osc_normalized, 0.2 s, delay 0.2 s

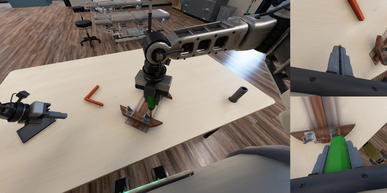R 351 -112 194, 0 0 -100, -57 -82 0, 33. L 440 283 98, 22 -52 -83, -10 -86 51, 2. Base. Head -15 50. Camera 114 -20 521, 62 -17 -77, -26 -97 0

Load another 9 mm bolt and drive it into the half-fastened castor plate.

[0.001, 0.000, -0.002, 0.000, 0.000, 0.000, 0.57, -0.090, -0.177, 0.046, -0.142, -0.299, -0.195, 1.00, 0.000, 0.000, 0.000, 0.000, 0.000]
